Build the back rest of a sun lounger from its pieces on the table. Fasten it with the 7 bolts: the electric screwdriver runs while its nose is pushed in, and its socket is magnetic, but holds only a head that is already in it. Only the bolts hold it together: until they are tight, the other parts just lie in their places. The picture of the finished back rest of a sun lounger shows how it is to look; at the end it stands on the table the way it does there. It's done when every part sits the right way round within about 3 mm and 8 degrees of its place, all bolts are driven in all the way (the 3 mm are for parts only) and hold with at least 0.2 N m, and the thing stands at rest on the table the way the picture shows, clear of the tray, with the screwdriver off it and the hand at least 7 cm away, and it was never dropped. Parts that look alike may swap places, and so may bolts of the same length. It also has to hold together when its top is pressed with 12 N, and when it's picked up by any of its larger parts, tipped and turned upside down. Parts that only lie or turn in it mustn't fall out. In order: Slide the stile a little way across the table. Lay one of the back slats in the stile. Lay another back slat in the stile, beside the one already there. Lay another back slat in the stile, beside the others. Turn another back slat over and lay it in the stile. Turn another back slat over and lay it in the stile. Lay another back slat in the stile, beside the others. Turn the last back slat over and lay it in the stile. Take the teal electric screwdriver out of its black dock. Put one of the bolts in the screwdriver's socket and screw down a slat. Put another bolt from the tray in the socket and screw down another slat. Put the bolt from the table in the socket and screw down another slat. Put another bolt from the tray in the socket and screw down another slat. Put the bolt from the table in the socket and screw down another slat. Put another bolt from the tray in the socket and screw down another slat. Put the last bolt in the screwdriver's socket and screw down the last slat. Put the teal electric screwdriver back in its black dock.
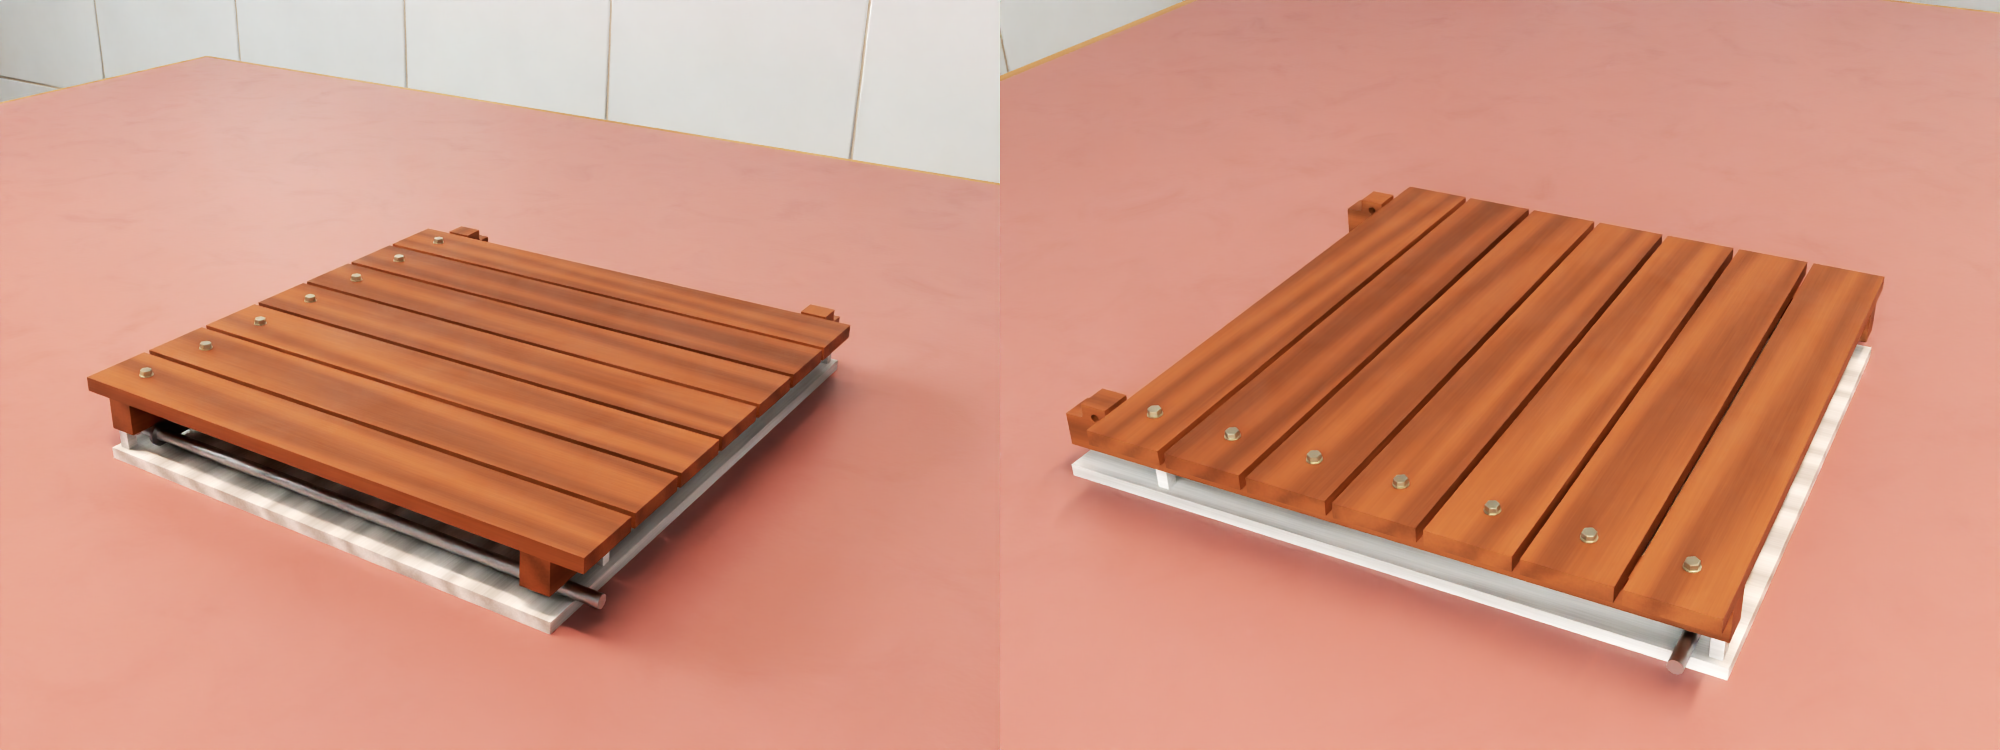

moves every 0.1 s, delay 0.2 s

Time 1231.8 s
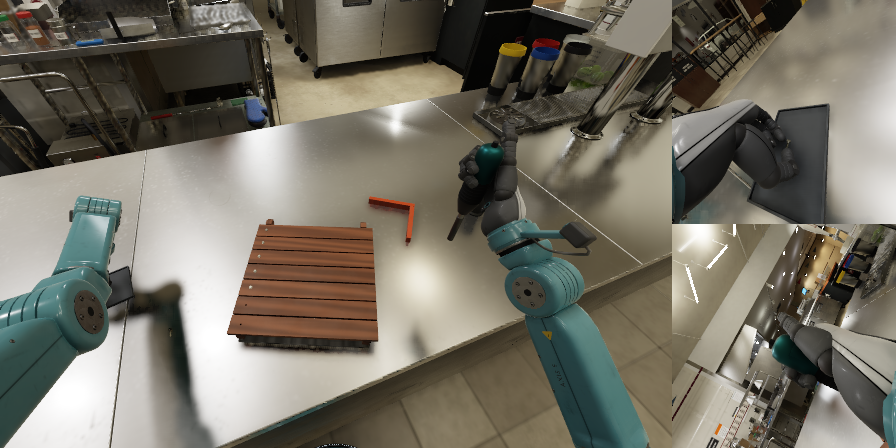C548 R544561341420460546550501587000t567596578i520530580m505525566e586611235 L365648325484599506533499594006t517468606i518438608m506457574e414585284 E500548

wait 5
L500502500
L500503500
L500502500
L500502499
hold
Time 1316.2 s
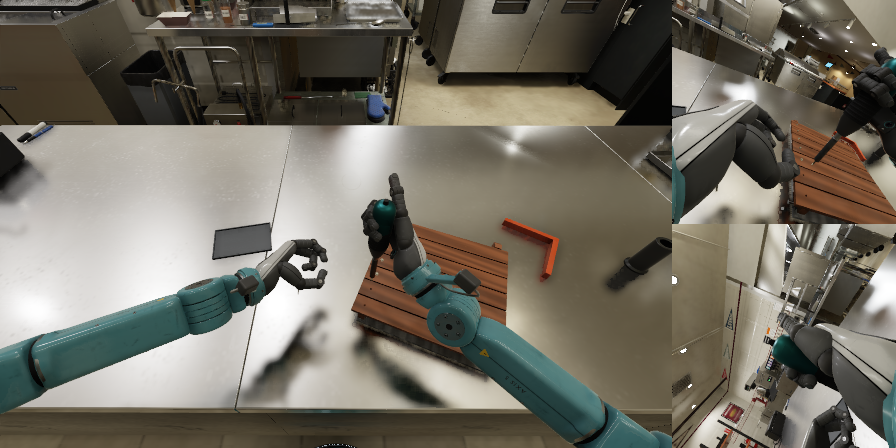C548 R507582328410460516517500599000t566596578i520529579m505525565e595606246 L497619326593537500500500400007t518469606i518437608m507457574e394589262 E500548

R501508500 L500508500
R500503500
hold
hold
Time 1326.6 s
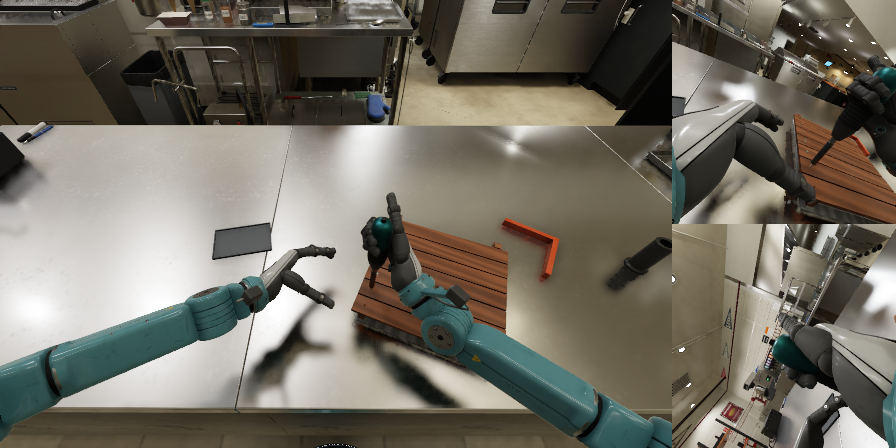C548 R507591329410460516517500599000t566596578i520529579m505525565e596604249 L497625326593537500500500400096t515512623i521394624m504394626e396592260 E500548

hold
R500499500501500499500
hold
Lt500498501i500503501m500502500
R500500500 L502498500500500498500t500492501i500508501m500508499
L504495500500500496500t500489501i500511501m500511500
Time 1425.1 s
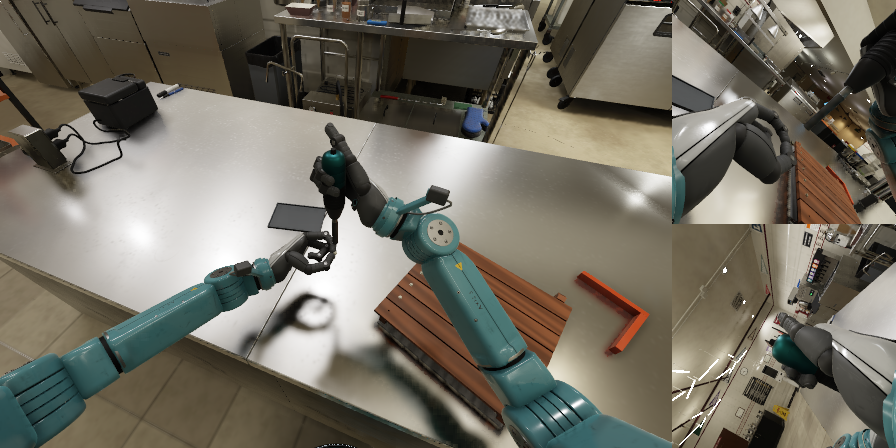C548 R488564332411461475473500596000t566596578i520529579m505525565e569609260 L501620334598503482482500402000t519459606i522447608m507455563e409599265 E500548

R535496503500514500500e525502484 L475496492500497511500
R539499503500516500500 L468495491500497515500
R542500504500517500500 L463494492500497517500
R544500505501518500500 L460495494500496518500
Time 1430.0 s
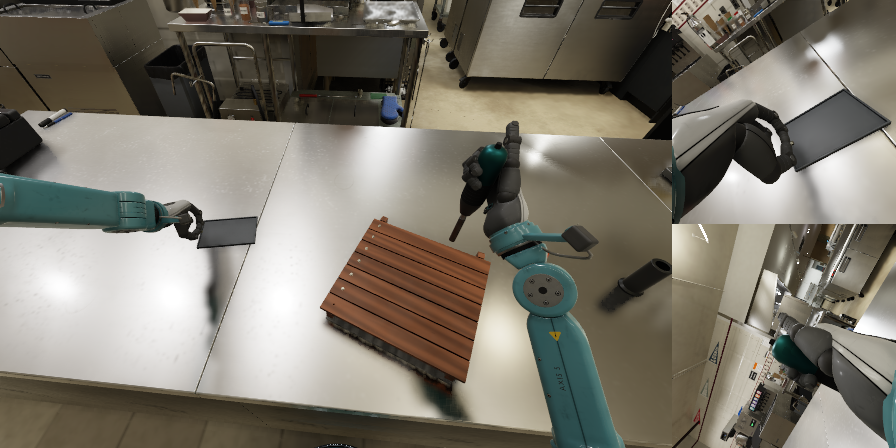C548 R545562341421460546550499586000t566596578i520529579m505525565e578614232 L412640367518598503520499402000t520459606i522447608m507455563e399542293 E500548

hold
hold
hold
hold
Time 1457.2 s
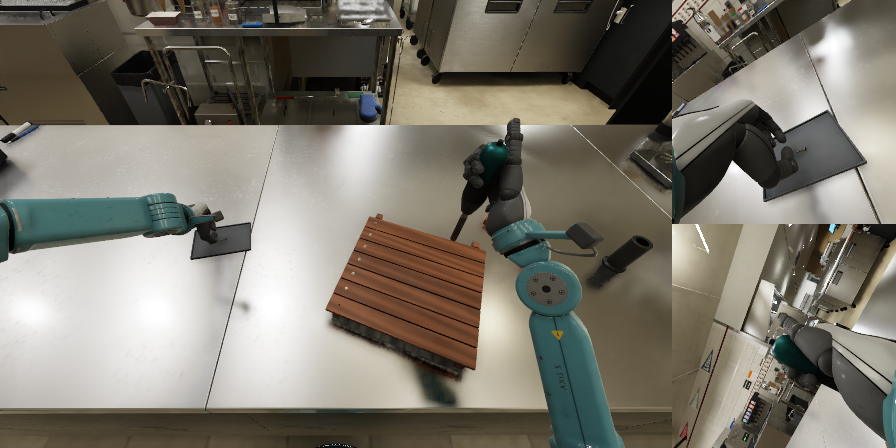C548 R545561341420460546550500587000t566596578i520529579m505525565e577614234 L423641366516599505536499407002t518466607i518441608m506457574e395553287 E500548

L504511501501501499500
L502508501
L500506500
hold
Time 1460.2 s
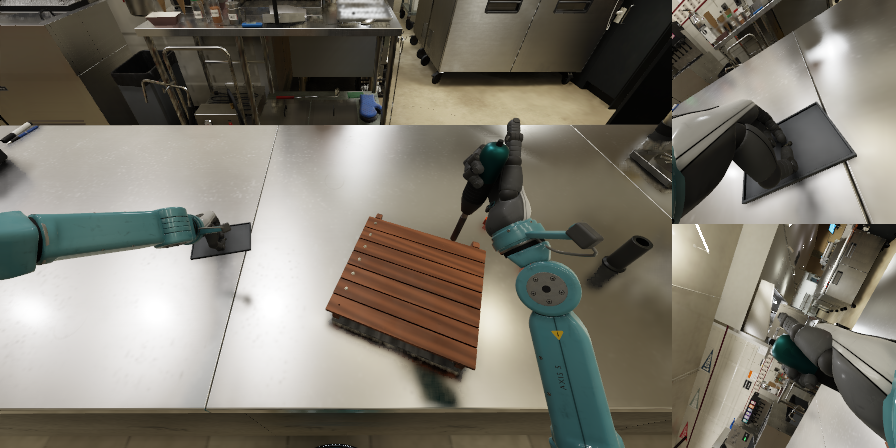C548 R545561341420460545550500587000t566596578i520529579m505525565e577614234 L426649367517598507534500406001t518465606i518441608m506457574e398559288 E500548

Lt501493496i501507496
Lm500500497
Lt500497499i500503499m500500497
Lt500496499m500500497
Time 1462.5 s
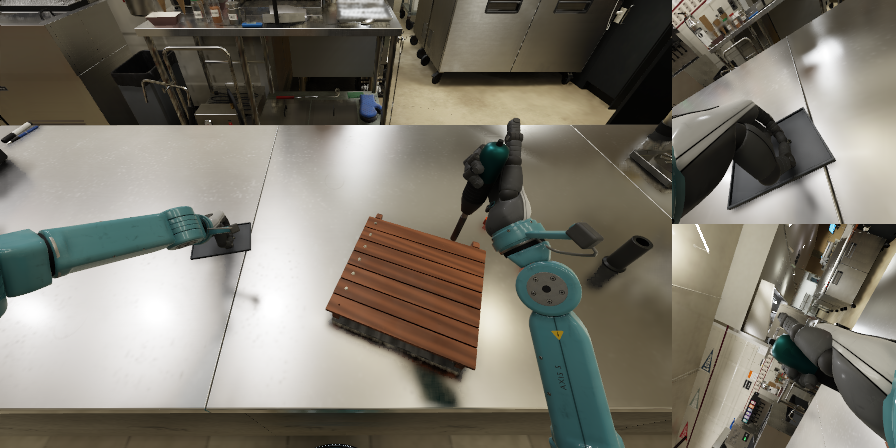C548 R545561341420460545550500587000t566596578i520529579m505525565e577614234 L432649367519598507531501405000t518459604i519446606m507455562e398569284 E500548

hold
hold
hold
hold
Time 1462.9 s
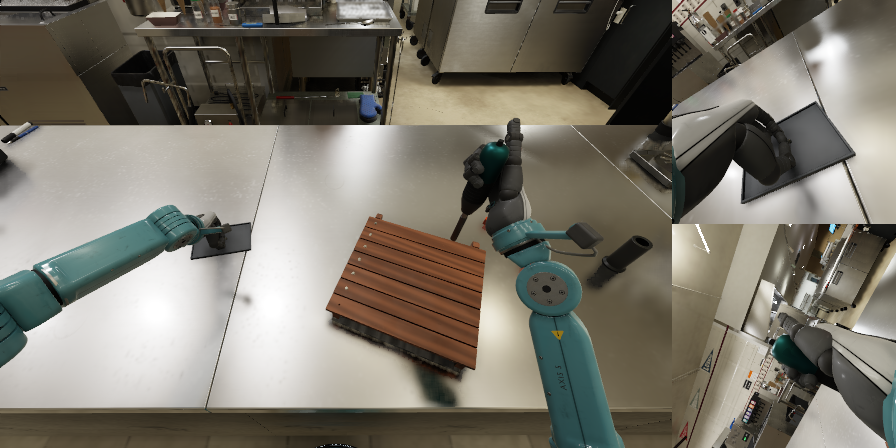C548 R545561341420460545550500587000t566596578i520529579m505525565e577614234 L426649367517598507533500406000t518459604i519446606m507455562e397579277 E500548

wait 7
L499502499
L499501499
L499499500
L499495500
L500490500
L501485500
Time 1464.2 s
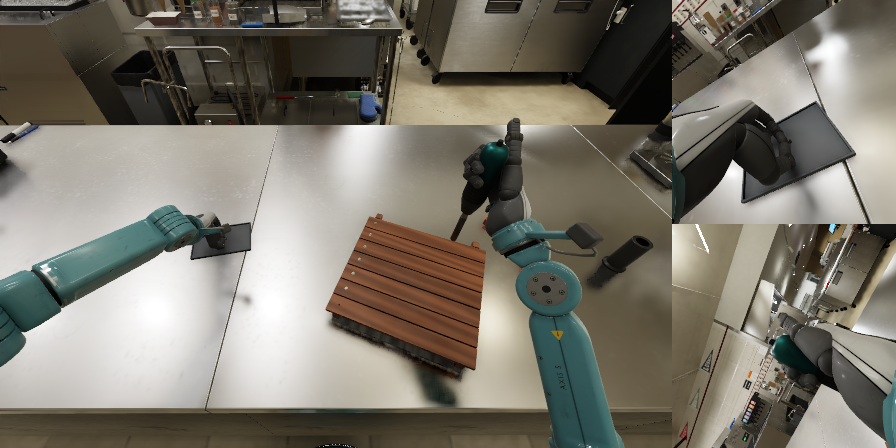C548 R545561341420460546550500587000t566596578i520529579m505525565e577614234 L426649366517598506534500406000t518459604i519446606m507455562e397579277 E500548

R499499500 L504483499501501498500
R496498500500499499500 L509481498501501494500
R491496500500497499500 L515481495501502490500
R483493501500495500500e503499509 L522483492502502486500
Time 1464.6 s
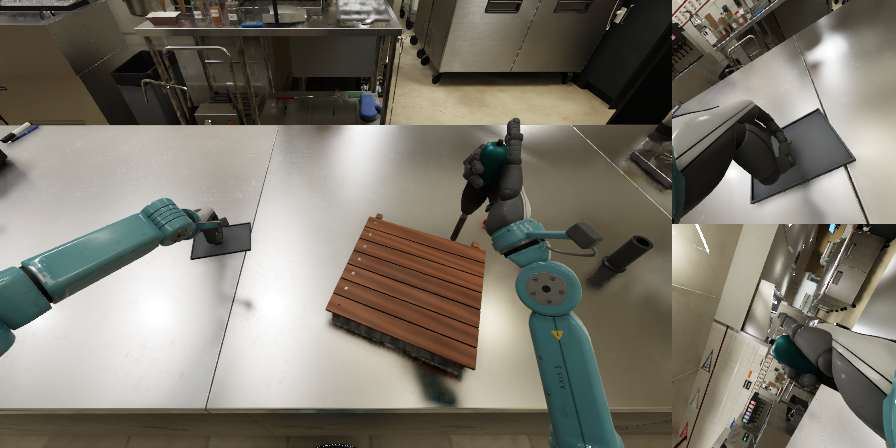C548 R545561341420460545550500587000t566596578i520529579m505525565e576614234 L426645366517598507534500406000t518459605i519446606m507455562e395577276 E500548

R476490501499492500500 L526486490503503484500
R470487501499490499500 L527488489503503483500
R465483502500489499500e497497523 L526489489503503482500
R460483502500488500500e503494527 L527489490503503481500
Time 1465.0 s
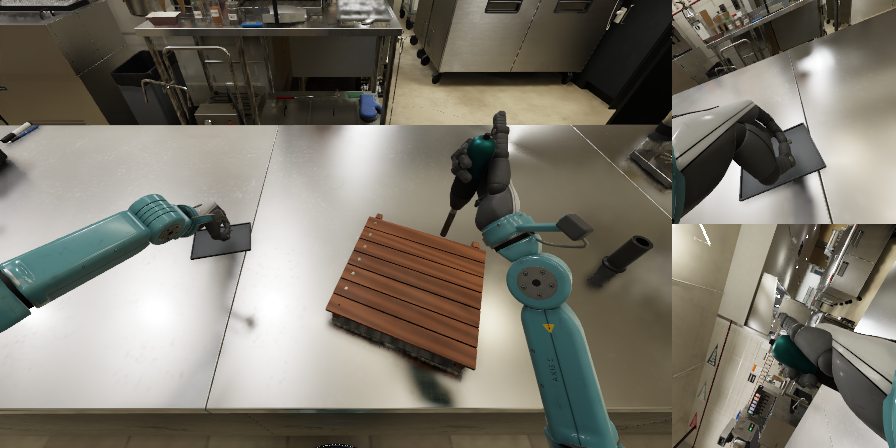C548 R538558341417460540543500590000t566596578i520529579m505525565e577613238 L436636363536593509530498405000t518459605i519446606m507455562e391576273 E500548

R460483502500487499500 L529488490503503481500
R461483501500487499500 L530489489503504481500e497503494
R461482501500487499500e496491530 L530488489503504481500
R460481501500487499500 L530489489503503481500
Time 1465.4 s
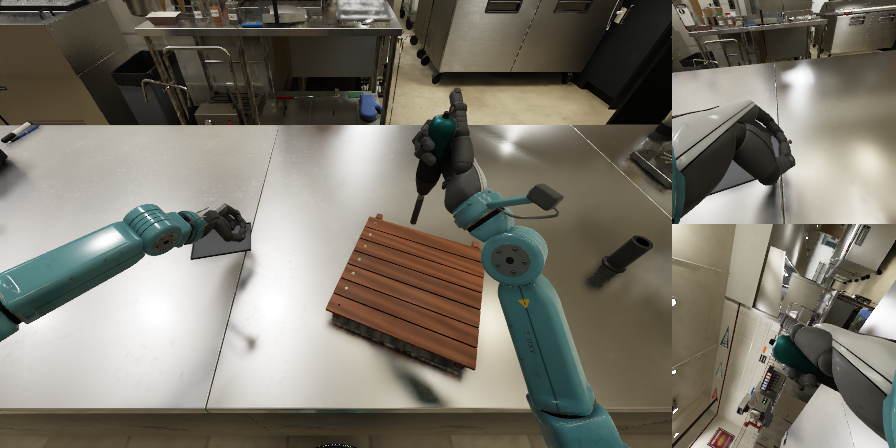C548 R522551341412460524527500596000t566596578i520529579m505525565e577611248 L449631359559580511525494403000t518459605i519446606m507455562e389578269 E500548

R460480501500487500500e496486533 L531489490503503481500
R461480500500487500500e500483534 L530490491503503481500
R464482501499488499500 L529490491503503481500
R468485502499490499500 L530491489503504482500
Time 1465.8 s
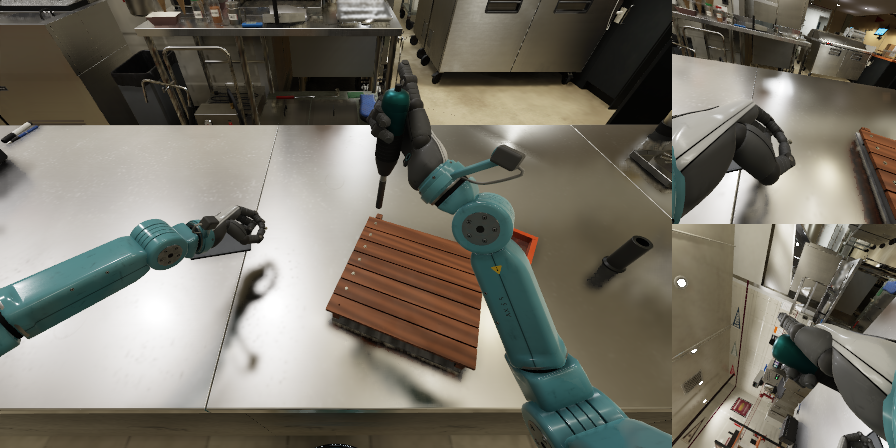C548 R505544341409459507508499600000t566596578i520529579m505525565e574607262 L462625355579560510518493402000t518459605i519446606m507455562e389580267 E500548

R473487502500492499500e497485524 L530490490504504482500
R482491501500494499500 L529490491503503482500
R491495501500497499500 L529490490503502482500t501495498i501506497
L533489488503503481500
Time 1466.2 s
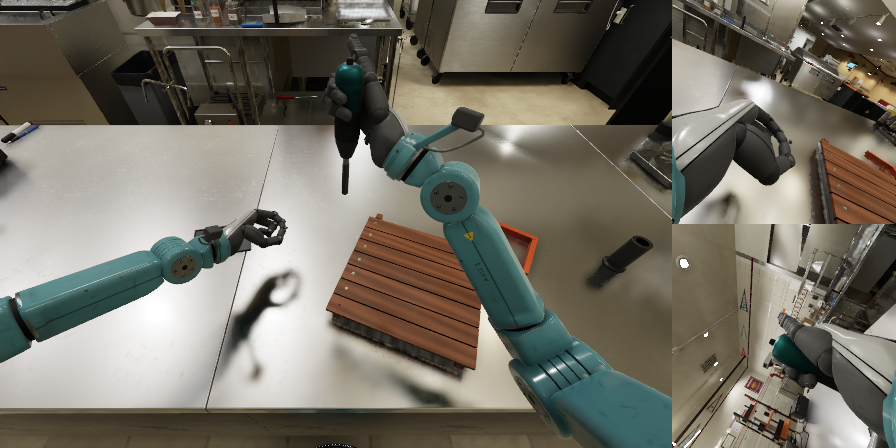C548 R491537341409460493492500600000t566596578i520529579m505525565e573600274 L476620351593536508511494401000t518459605i519446606m507455562e391578271 E500548

L533489489503504481500
L531490491503504482500
L530491491503503484500
L527492491503503485500
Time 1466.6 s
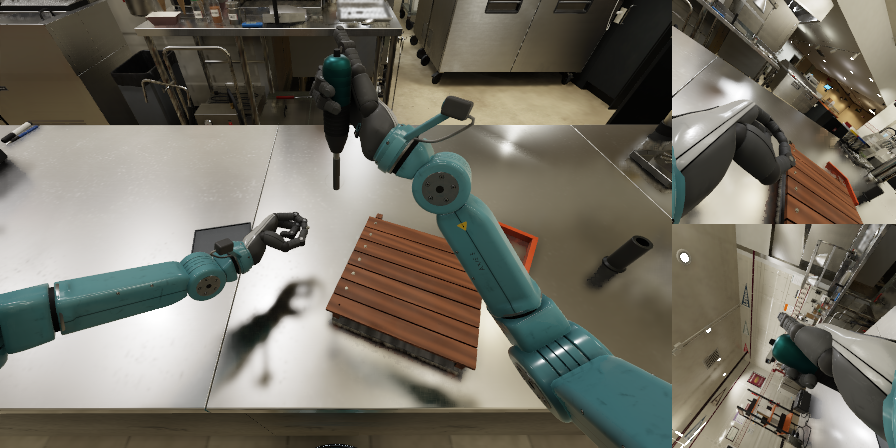C548 R488536341409460490489500599000t566596578i520529579m505525565e572598276 L487615347599513506507495400000t518459605i519446607m507455562e396579277 E500548

L523492493502502487500
L516494496501501490500
L509497498501501494500
hold
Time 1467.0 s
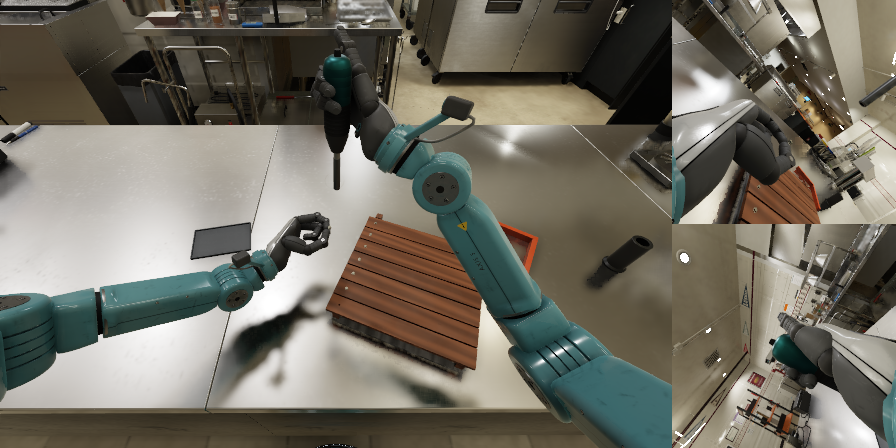C548 R489536341409460490490500599000t566596578i520529579m505525565e572598276 L500610343599487501501499400000t518459605i519446607m507455562e405584279 E500548

hold
hold
hold
hold
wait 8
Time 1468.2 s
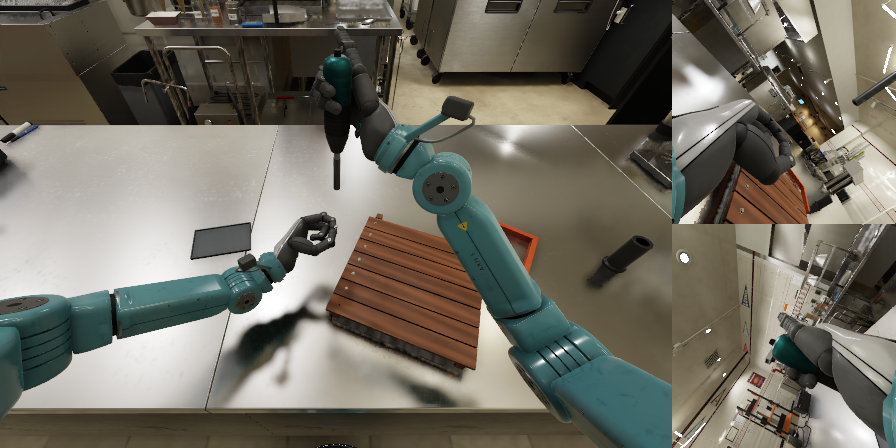C548 R489536341409460490490500599000t566596578i520529579m505525565e572598276 L502609342598482500500500400000t518459605i519446607m507455562e408586279 E500548

hold
B500503500
B500511500
B500522500
B500533500
B500543501
B500551501
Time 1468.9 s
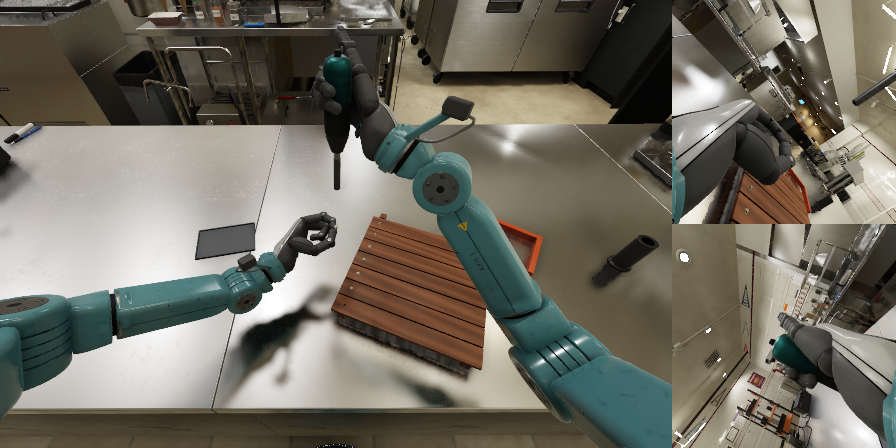C548 R489536341409460490490500599000t566596578i520529579m505525565e572598276 L502609342598482500500500400000t518459605i519446607m507455562e407586279 E500548

B500557501
B500562500
B500564500
B500563501
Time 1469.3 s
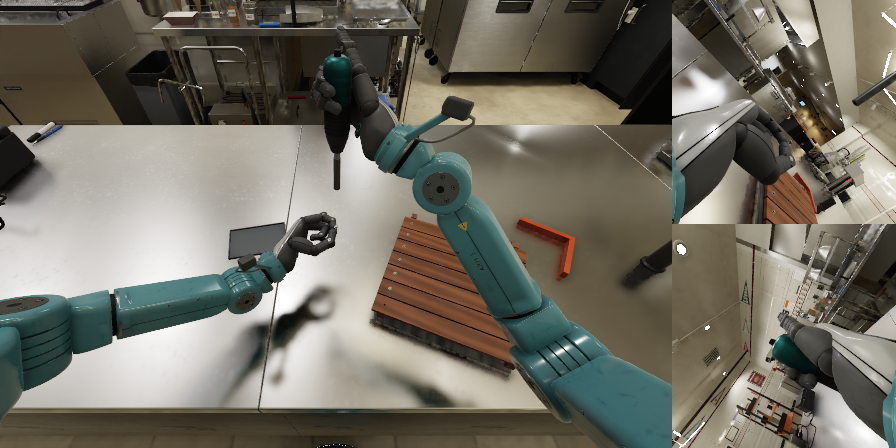C548 R489536341409460490490500599000t566596578i520529579m505525565e572598276 L502609342598482500500500400000t518459605i519446607m507455562e408586279 E500548

B500560501
B500556500
B500550500
B500542501
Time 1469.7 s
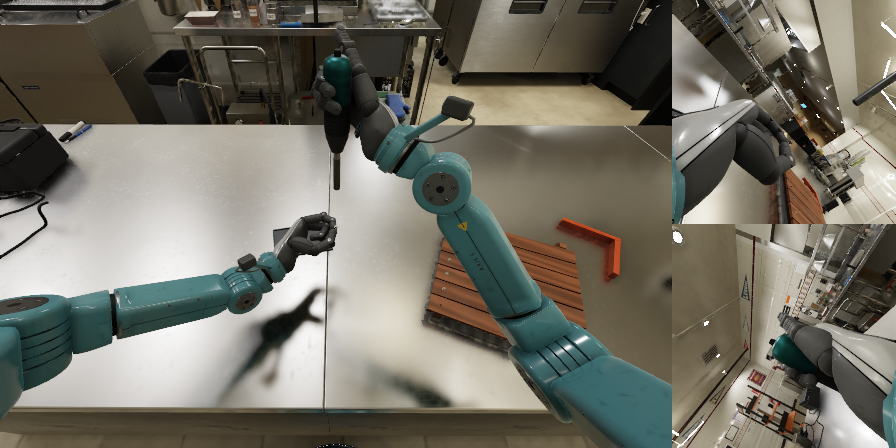C548 R489536341409460490490500599000t566596578i520529579m505525565e569598276 L502609342598482500500500400000t518459605i519446607m507455562e405586279 E500548

B500532501
B500521500
B500510500
hold
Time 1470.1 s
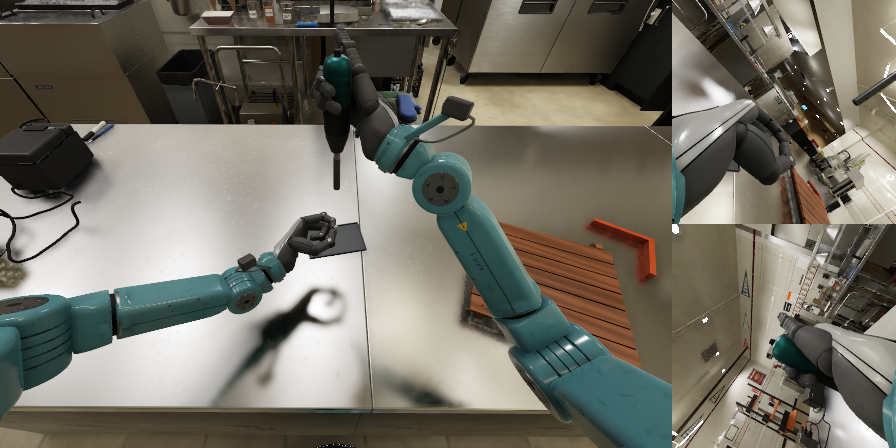C548 R489536341409460491490500599000t566596578i520529579m505525565e571598276 L503609342598482500500500400000t518459605i519446607m507455562e407586279 E500548

hold
hold
hold
hold
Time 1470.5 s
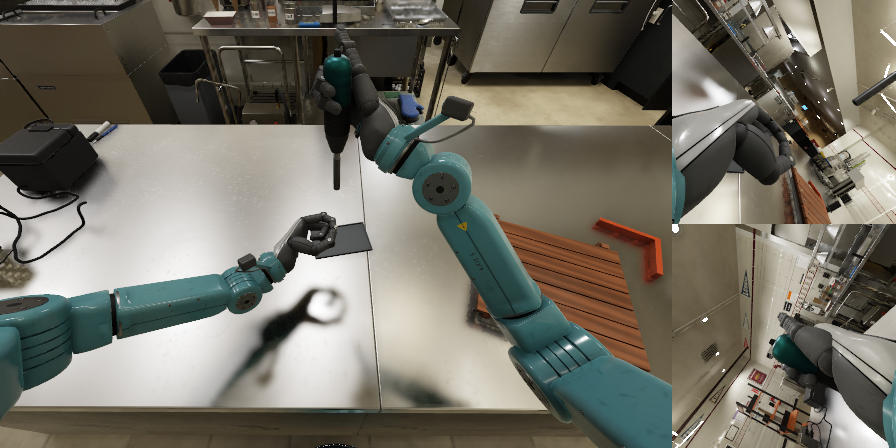C548 R489536341409460491490500599000t566596578i520529579m505525565e572598276 L502609342598482500500500400000t518459605i519446607m507455562e408586279 E500548

hold
hold
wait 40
R500503500500499499500 L500500500500501500500
R499507499500498499500 L500500500500503500500
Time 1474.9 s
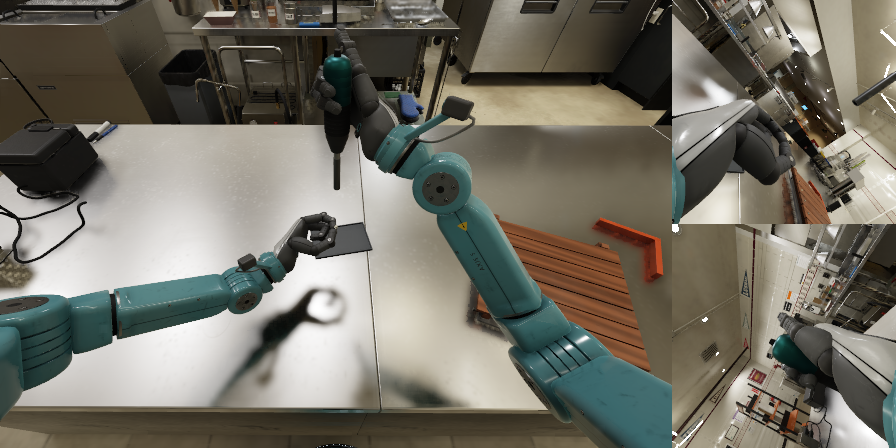C548 R489536341409460490490500599000t566596578i520529579m505525565e572598276 L502609342598482500500500400000t518459605i519446607m507455562e408586279 E500548

R500513499500496500500 L500500501500507500500
R500520498500493500500 L500499501500509500500
R501527500500492499500e512498498 L500499501500510500500
R501530501500492499500 L500500501500509500500
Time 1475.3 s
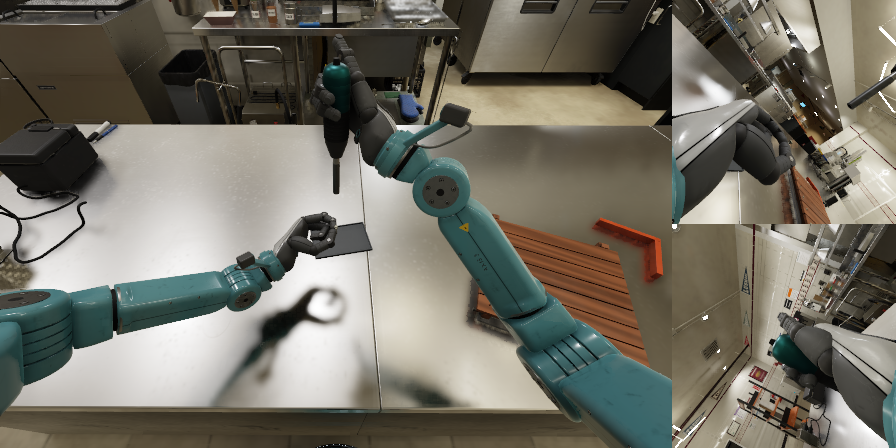C548 R488539340409460488486500599000t566596578i520529579m505525565e576597276 L502609342598482495495500400000t518459605i519446607m507455562e408584281 E500548

R499527499500492500500 L500500500500508500500
R499524499501493499500 L500500500500506500500
R500519499501494499500 L500500500
R500514499
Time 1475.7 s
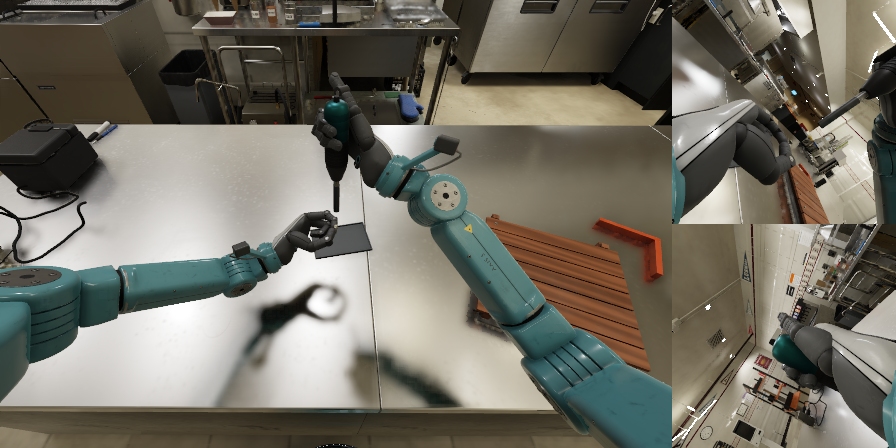C548 R489551340411460478475501597000t566596578i520529579m505525565e575600273 L502609342597481482482500402000t518459605i519446607m507455562e411580286 E500548

R499508499
R499504500
hold
R500500500
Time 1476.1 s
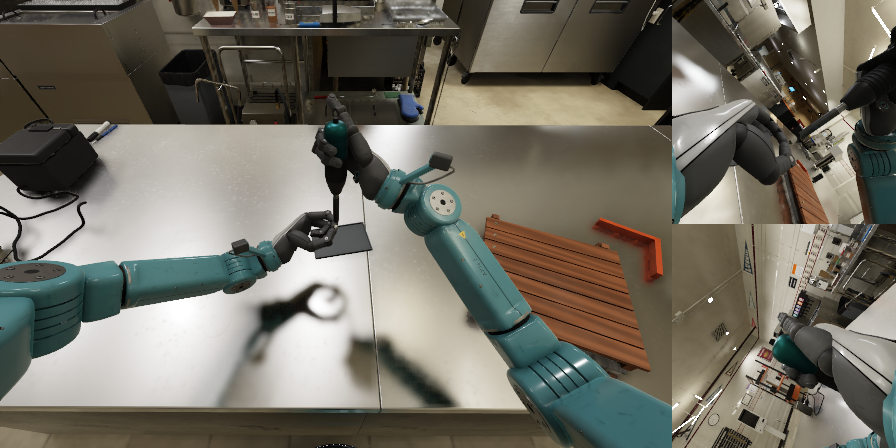C548 R489557339412460473470500595000t566596578i520529579m505525565e571603270 L502609342596481480480500402000t518459605i519446607m507455562e412579287 E500548

hold
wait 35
R500500500
R500501500
hold
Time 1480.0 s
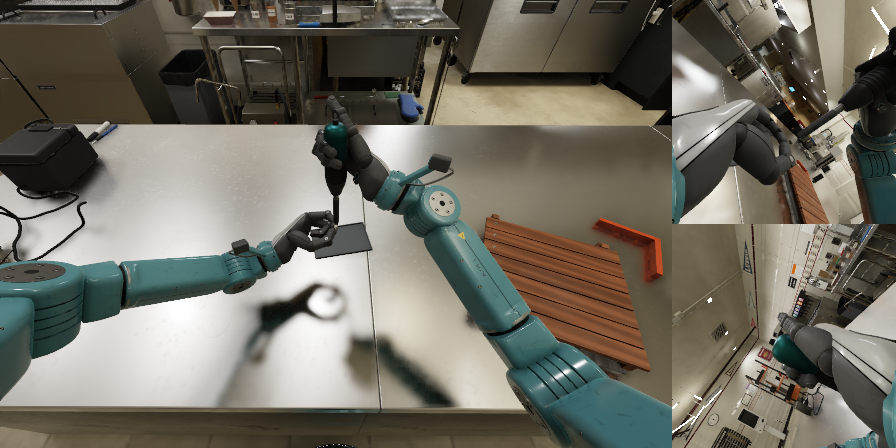C548 R489558339412460473470500595000t566596578i520529579m505525565e571603270 L502609342596481480480500402000t518459605i519446607m507455562e412579287 E500548

R500501500
hold
L500499500
R499500499
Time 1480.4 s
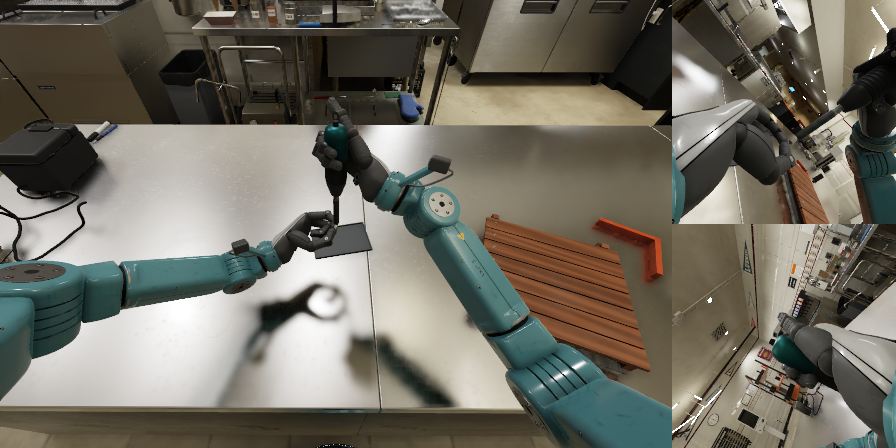C548 R489559340412460473470500595000t566596578i520529579m505525565e571603270 L502609342596481480480500402000t518459605i519446607m507455562e412579287 E500548

R499501499
hold
R500500500
R500501500
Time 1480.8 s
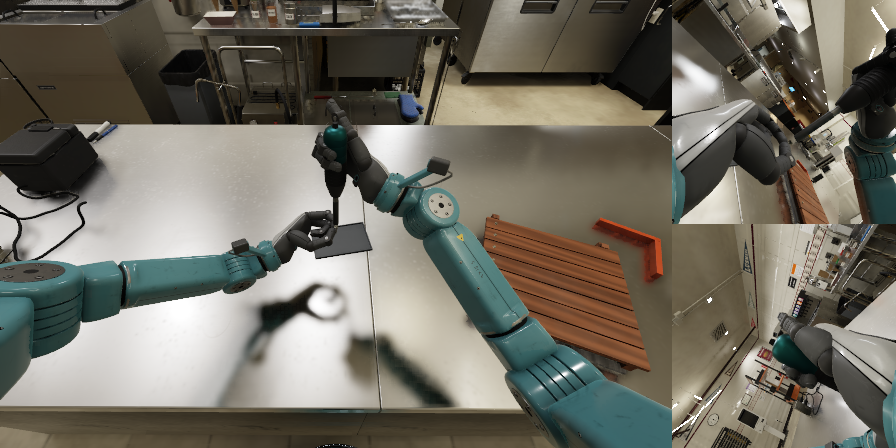C548 R489559339412460473470500595000t566596578i520529579m505525565e571603270 L502609342596481480480500402000t518459605i519446607m507455562e412579287 E500548

hold
R500500500
R500500500
R500501500
